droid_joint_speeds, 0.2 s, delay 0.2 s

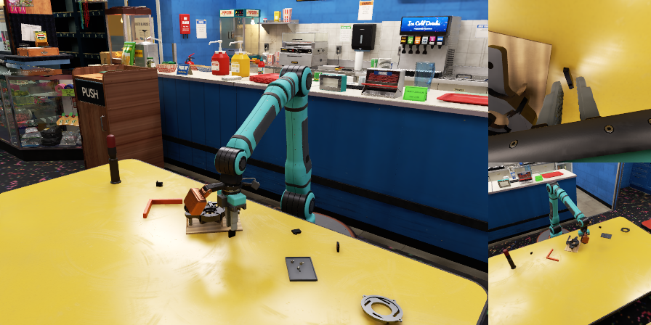R joints 4 5 111 0 64 27, 668 -42 805, 1 0 -100, 52 85 1, 20. Base. Camera 1694 491 1424, -85 -41 -33, -43 90 0

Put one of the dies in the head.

[0.00, 0.01, 0.02, 0.00, -0.03, -0.02, 0.82, 0.000, 0.000, 0.00]
